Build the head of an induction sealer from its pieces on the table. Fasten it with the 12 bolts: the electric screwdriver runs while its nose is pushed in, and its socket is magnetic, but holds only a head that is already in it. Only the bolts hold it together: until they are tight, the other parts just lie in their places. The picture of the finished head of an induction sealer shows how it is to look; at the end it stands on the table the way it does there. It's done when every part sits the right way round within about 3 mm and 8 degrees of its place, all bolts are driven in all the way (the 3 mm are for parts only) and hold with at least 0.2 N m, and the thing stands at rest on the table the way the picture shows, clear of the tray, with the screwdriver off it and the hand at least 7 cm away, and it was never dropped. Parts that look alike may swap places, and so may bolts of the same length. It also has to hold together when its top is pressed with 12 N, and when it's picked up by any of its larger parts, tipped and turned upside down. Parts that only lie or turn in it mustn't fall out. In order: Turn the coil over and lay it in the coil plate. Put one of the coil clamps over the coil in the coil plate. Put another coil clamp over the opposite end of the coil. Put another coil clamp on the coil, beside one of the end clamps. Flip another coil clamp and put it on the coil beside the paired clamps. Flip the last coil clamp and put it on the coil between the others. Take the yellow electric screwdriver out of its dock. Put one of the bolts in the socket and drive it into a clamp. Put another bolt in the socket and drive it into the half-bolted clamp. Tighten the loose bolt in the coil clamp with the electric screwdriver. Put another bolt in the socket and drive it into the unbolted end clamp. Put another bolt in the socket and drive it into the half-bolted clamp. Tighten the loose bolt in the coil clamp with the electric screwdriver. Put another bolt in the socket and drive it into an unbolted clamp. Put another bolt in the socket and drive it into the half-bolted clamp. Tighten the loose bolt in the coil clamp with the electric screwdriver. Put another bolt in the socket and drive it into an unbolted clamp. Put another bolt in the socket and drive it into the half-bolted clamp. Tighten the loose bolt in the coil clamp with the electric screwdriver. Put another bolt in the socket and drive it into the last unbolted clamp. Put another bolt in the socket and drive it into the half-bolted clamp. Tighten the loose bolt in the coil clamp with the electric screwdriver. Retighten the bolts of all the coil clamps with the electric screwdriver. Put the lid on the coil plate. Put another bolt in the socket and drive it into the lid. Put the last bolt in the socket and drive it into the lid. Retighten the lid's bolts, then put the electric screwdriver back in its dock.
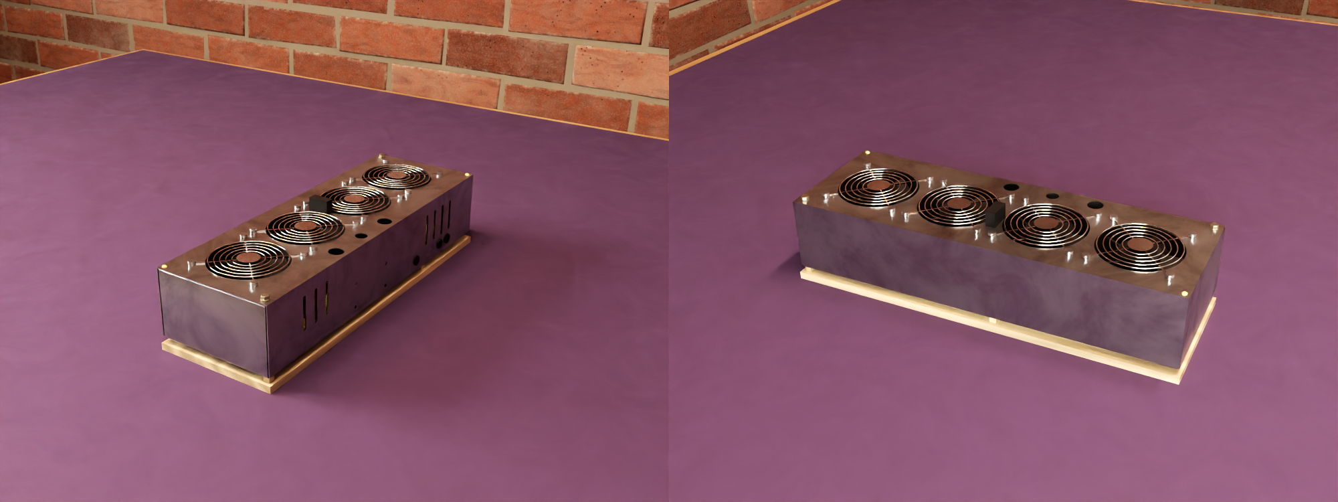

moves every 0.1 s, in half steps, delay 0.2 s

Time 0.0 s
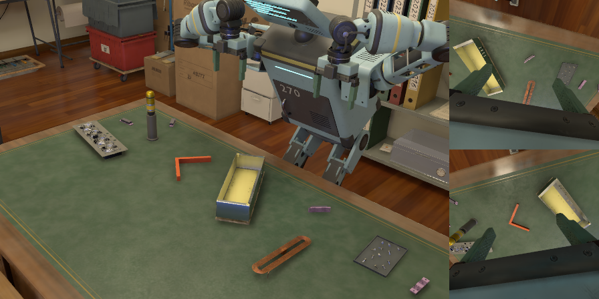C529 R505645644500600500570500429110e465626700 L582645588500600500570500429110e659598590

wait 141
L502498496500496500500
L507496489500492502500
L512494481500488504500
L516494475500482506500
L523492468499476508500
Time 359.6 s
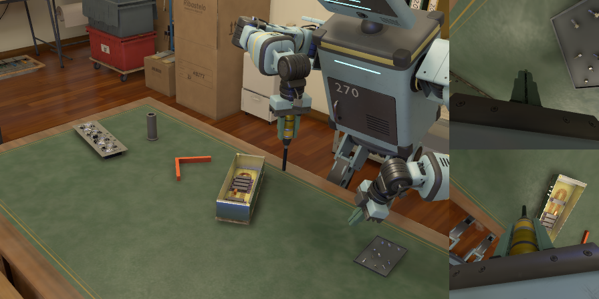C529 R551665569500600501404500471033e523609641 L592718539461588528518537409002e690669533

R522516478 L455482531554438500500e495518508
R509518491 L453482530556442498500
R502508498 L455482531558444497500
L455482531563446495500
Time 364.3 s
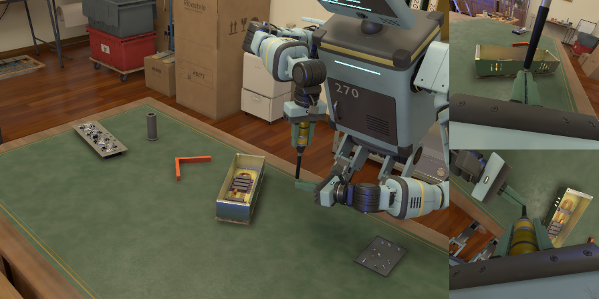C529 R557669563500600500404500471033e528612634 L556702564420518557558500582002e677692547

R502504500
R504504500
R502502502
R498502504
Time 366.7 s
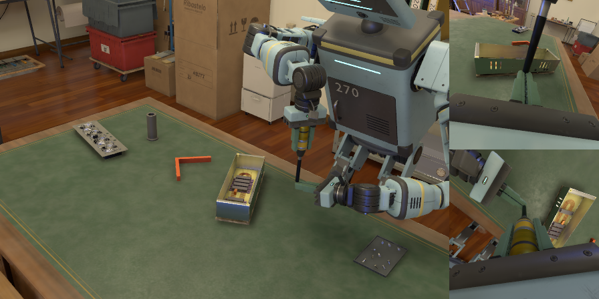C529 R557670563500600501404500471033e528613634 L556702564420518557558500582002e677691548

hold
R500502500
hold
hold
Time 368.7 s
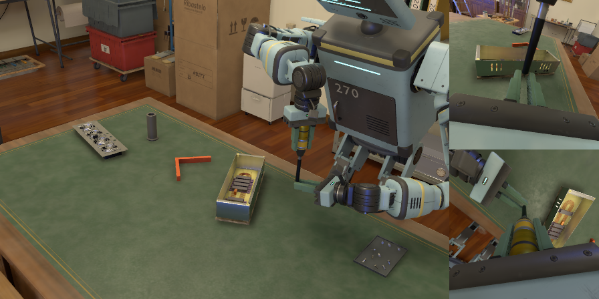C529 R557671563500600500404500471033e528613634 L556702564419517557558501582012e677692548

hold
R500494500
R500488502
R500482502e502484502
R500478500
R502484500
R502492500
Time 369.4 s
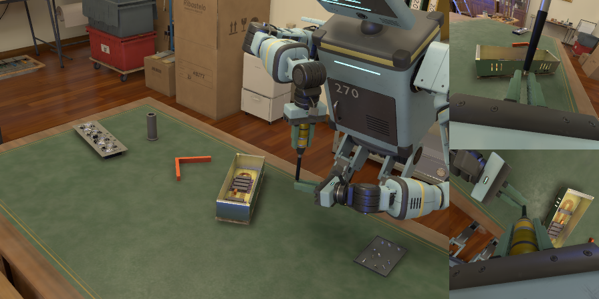C529 R557669563500600500404500471033e528611635 L556702564419517557558501582012e677692548

hold
hold
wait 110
R498498502 L500500500498500500497
R491502509 L504502494492500499506
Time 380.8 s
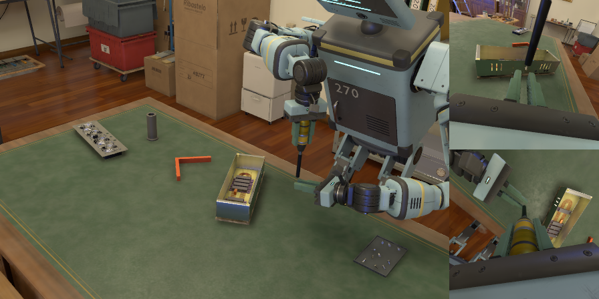C529 R557667563500600500404500471033e529610635 L556702564419517557558501582012e677692548

R482506523 L513508487484500499500
R467510542 L526514474468500496500
R451514560 L535520463454502494500
R440518576 L544524451440504493500
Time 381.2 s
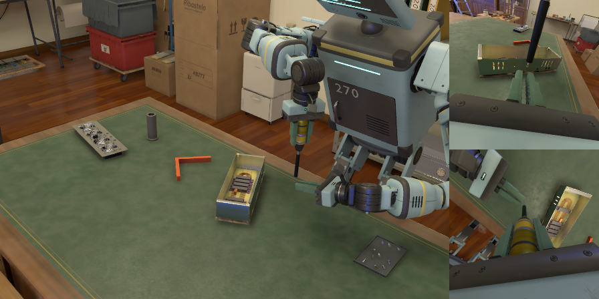C529 R555668567500600500404500471033e524610639 L558703561420523555558508581008e680689545

R435520583 L550526446433508491500
R431518585 L555526442431514487500
R431520585e449506588 L555526440433518485500
R435520583 L553528438433522483500
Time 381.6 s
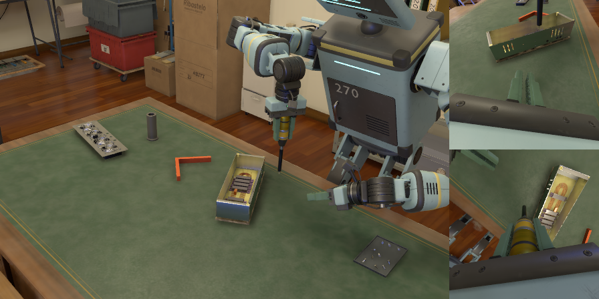C529 R542672583500600500404500471033e511612657 L568708551424549542562540568008e688679538

R444522578 L555528438435524479500
R459530561 L557524438438528477500
R473540542 L561522439440530473500e511460483
R486550523 L563522437444532472500
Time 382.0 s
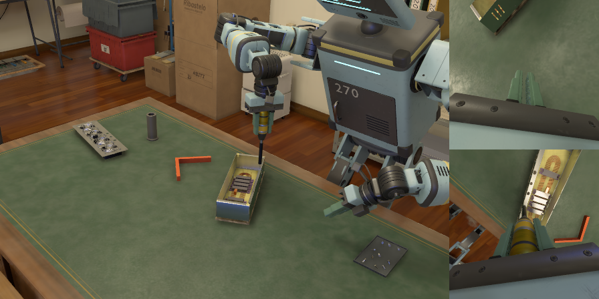C529 R530676599500600500404500471033e504614671 L578714539435572525575555536008e691672535

R493550508 L561522437446534468500
R498530502 L559520438451538464500
R500508500e500498498 L557516440455538462500
L552516448461534465500e493484491
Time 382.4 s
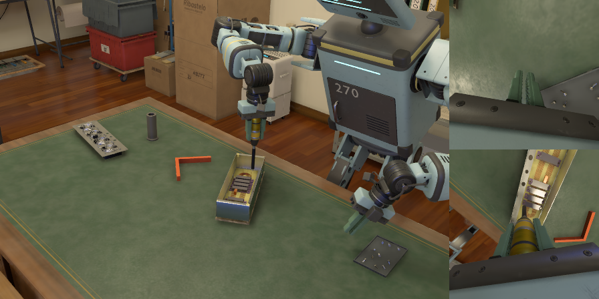C529 R526688605500600501404500471033e501620677 L593719523458591500590542488008e693664531

L543516457470528470500
L529506468480518478500
L517512485489510485500
L507502492494506494500
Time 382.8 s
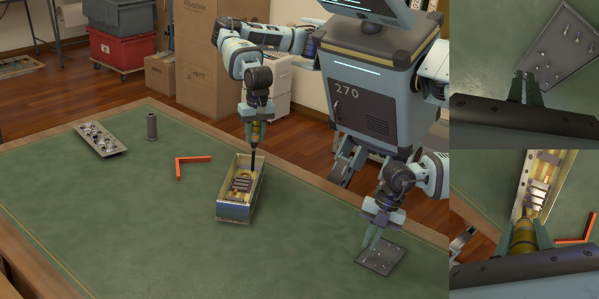C529 R526687605500600500404500471033e502618676 L603722512478596482590513458008e691661530

hold
R500498500
hold
hold
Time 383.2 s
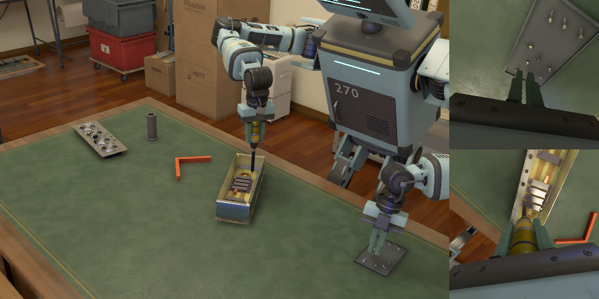C529 R526688605500600500404500471033e502618676 L605723511482596479589507454008e691661530

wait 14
R502506500
R502516500
R502524500
R502528498
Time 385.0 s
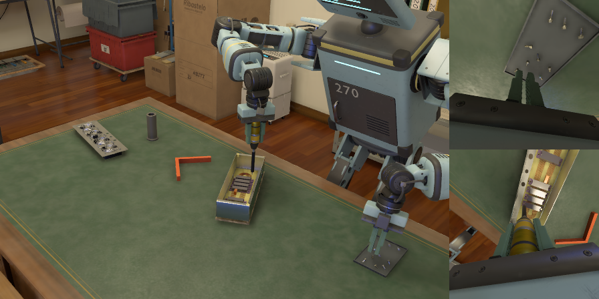C529 R526690605500600500404500471033e502619676 L605723511482596479589507455008e691661530

R502526498
R502518500
R502508500
hold
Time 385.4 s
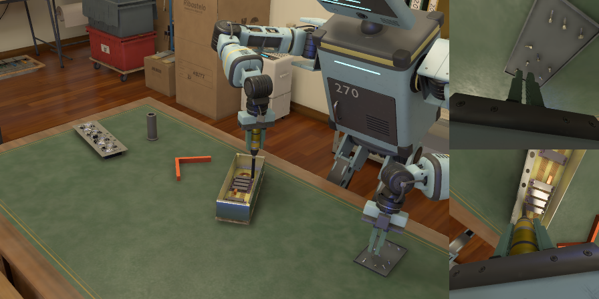C529 R527695605500600500404500471033e501622675 L605723511482596479589507455008e691661530

R500498500
hold
hold
hold
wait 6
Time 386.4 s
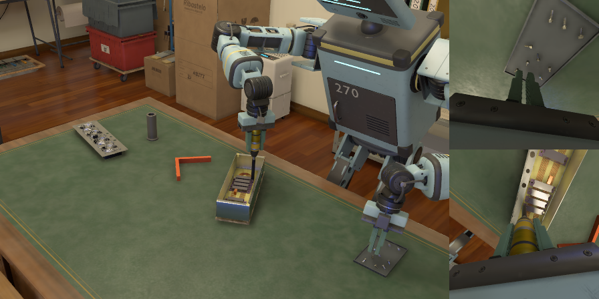C529 R527696605500600500404500471033e501622675 L605723511482596479589507455008e691661530

R500500500
R500502500
R500502502
R500502502
R500502504
R498502504
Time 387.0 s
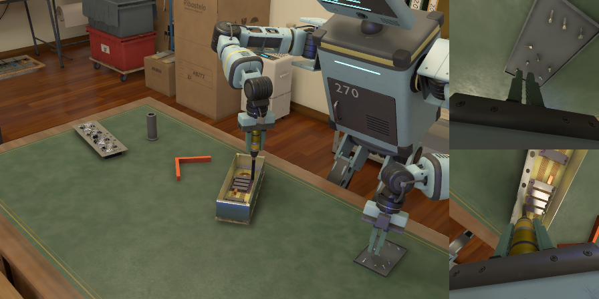C529 R527696605500600500404500471033e501623675 L605723511482596479589507455008e691661530

R498502500
R496502496
R498504498
R500502502
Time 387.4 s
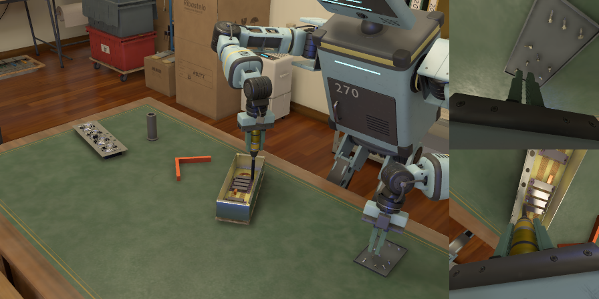C529 R526696605500600500404500471033e501623676 L605723511482596479589507455008e691661530

R502502502
R502502498
hold
L500500500
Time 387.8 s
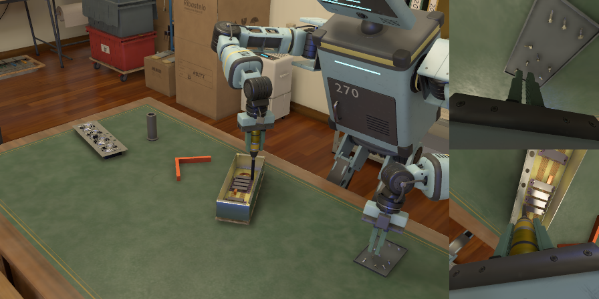C529 R526696605500600500404500471033e501623676 L605723511482596479589507455008e691661530

R500502500
hold
hold
hold
hold
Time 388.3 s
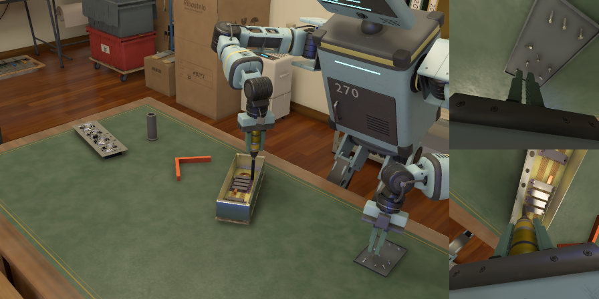C529 R527696605500600500404500471033e501623675 L605723511482596479589507455008e691661530

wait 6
R500506500
R500510500
R500512500
R500510498
hold
R500508498
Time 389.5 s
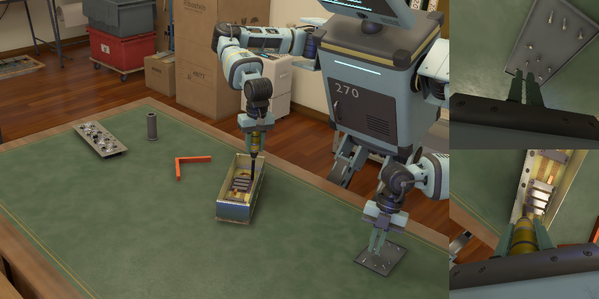C529 R527697605500600500404500471033e501623675 L605723511482596479589507455008e691661530

hold
R500508500
hold
hold
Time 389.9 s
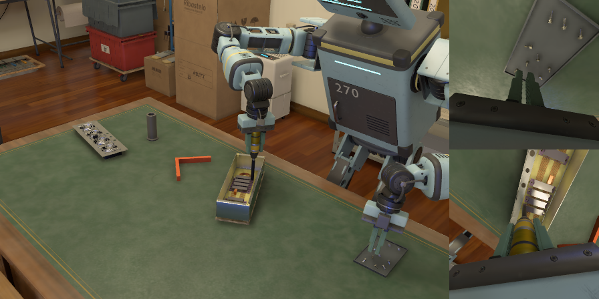C529 R527697605499600501404500471033e502623674 L605723511482596479589507455008e691661530

R500510498
hold
R500508500
hold
